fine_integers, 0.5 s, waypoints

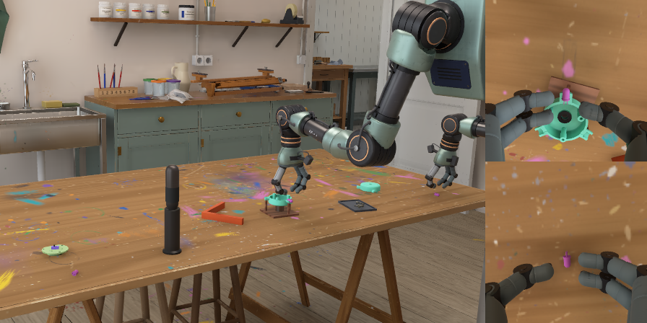R 409 -343 31, 21 -1 -98, -4 -100 0, 26, tips 0 -22 129, 12 21 130, -12 21 130. L 489 254 70, 0 -4 -100, -7 100 -4, 26, tips 0 22 130, 12 -21 131, -12 -21 130. Base. Camera -893 1427 553, 79 -57 -21, -58 -81 3
40868,-34263,3104,31166,-623,3329,2583,0,-2199,12938,1151,2094,13040,-1152,2094,13039,48928,25448,7003,-1059,31376,-562,2616,0,2232,12982,1151,-2077,13055,-1151,-2110,13041,0,0,0

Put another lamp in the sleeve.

40785,-33707,136,31140,-438,3419,2649,0,-2230,13022,1151,2124,13053,-1151,2124,13053,48908,25459,7007,-1057,31373,-571,2603,0,2284,13045,1151,-2087,13047,-1152,-2137,13054,3,5,-5
